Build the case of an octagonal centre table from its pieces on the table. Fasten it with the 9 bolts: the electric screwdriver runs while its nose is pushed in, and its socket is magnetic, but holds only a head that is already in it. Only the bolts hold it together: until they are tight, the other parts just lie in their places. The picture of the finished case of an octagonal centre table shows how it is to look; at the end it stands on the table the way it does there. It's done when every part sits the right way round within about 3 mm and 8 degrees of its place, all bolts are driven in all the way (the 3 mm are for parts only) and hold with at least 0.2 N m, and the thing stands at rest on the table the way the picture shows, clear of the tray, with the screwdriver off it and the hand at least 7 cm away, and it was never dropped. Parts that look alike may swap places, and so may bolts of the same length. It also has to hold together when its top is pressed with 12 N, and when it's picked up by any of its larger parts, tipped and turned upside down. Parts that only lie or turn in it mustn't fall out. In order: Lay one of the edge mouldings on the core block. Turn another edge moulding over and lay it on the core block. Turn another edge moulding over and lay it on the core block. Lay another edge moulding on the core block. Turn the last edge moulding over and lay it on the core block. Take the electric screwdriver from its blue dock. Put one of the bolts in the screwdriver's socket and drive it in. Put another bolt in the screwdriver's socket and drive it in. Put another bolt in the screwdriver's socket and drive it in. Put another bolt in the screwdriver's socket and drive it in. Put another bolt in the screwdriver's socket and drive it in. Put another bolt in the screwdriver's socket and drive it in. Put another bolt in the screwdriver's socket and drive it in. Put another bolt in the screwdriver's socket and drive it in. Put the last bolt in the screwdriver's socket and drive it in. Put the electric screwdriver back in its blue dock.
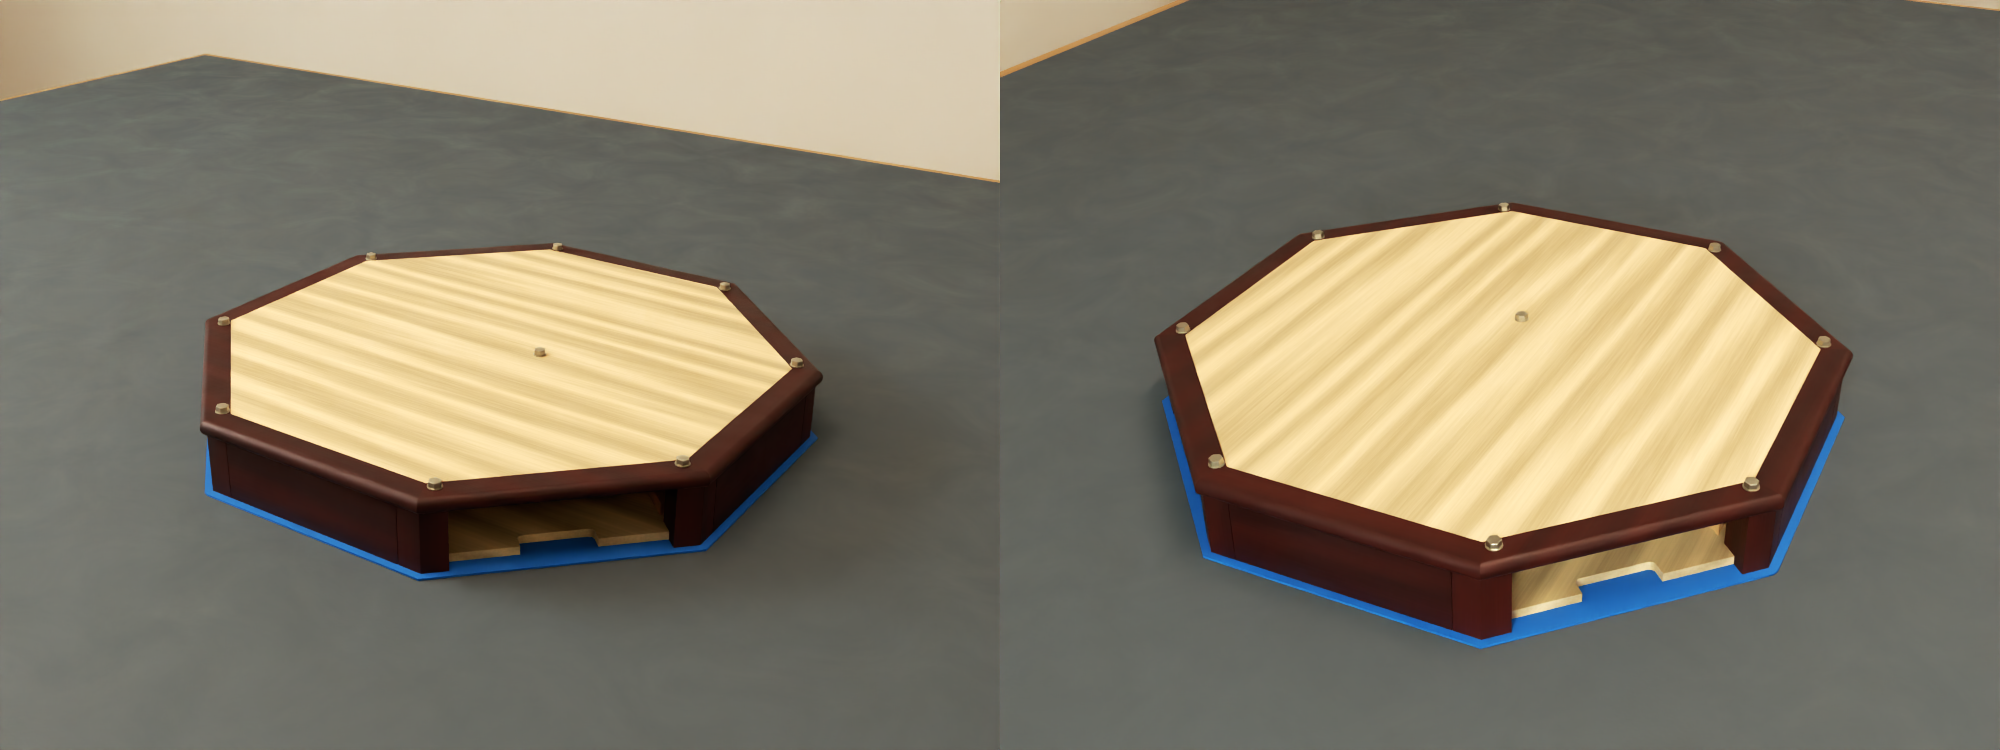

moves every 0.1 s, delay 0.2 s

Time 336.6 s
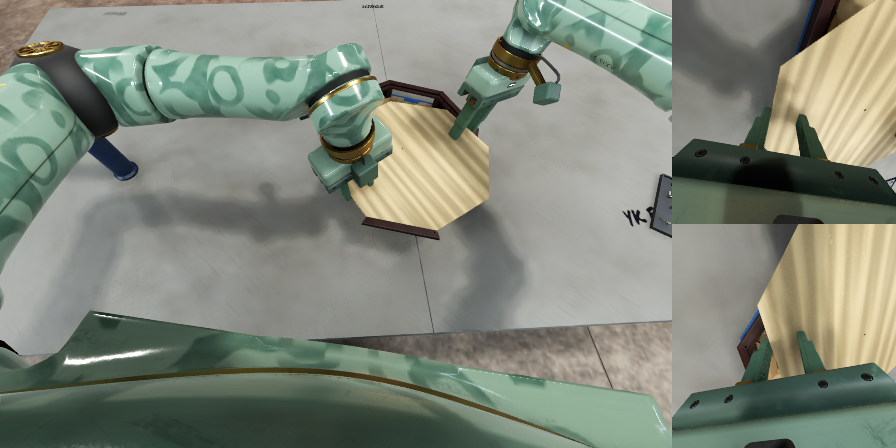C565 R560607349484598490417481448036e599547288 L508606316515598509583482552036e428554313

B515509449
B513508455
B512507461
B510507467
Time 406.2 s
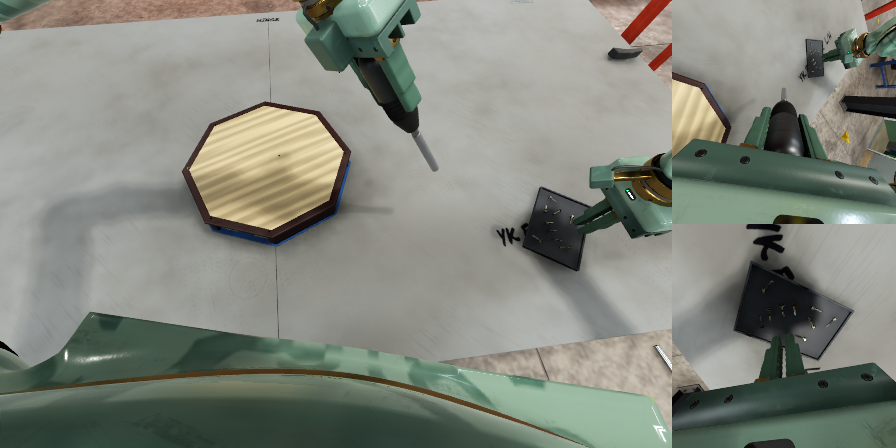C565 R610616303500600500487500599007e636538239 L518561318556582492556455430036e416529313

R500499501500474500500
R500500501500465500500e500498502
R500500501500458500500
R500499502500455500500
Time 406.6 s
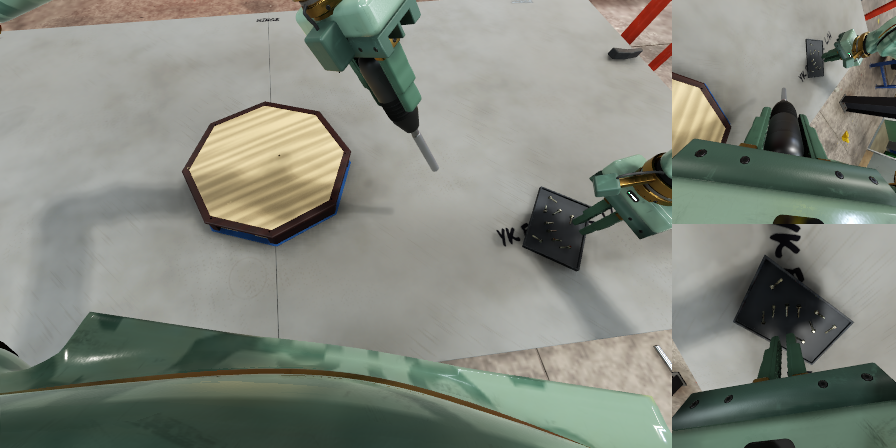C565 R610616303500600500458500591009e636538239 L518561318556582492556455430036e416529313

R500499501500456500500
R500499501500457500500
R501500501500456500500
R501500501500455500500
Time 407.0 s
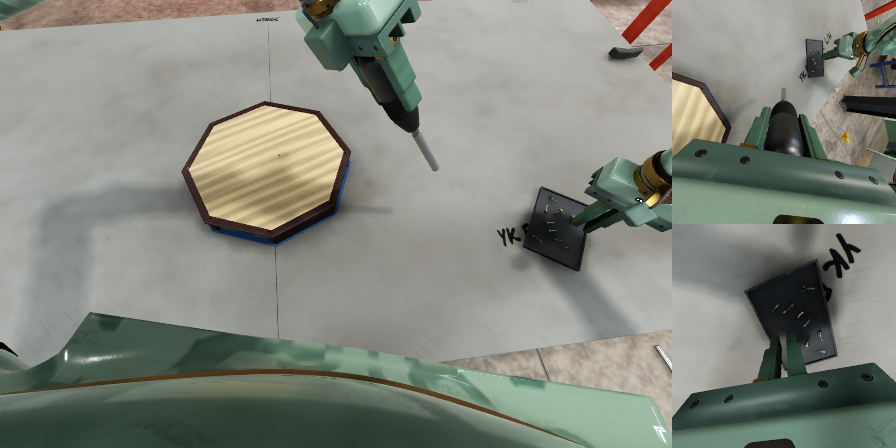C565 R610616304500600500412500547009e635538239 L518560318556582492556455430036e416529313

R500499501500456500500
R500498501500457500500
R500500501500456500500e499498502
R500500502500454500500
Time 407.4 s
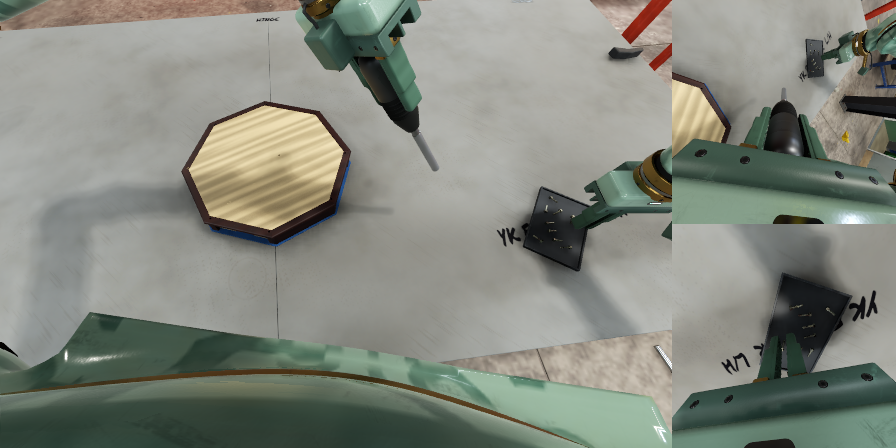C565 R610615305500600500401500483009e635539240 L518560318556582492556455430036e416529313

R500499501500453500500
R500500501500454500500
R501499501500456500500 L500498500
R501499501501457500500
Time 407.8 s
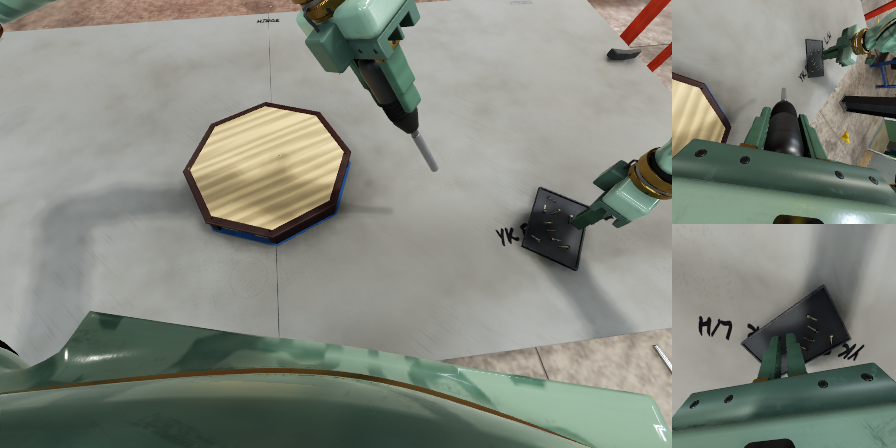C565 R610617306500600500434499425009e635540241 L518561319556582492556455430036e416529313

R500499501500456500500
R500499501500455500500
R500499501500455500500
R501499501500456500500e500498501
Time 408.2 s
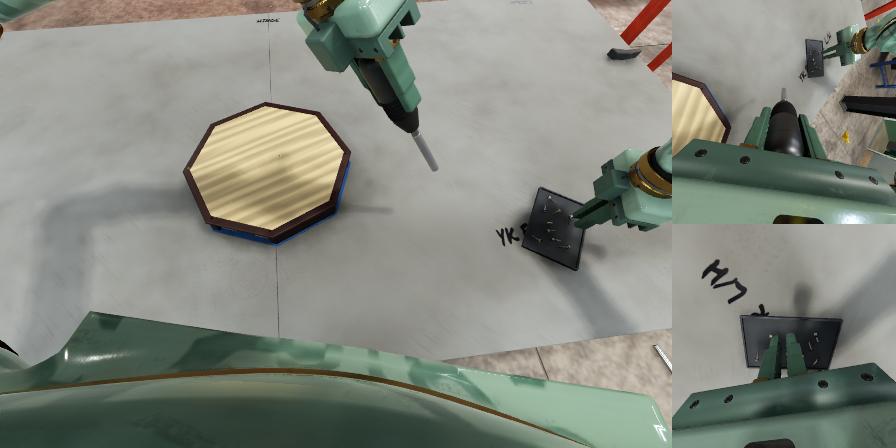C565 R610616307500600500493500400009e635541241 L518561319556582492556455430036e416529313

R500499501501456500500
R500499502501456500500
R501500501500457500500
R501500501500461500500
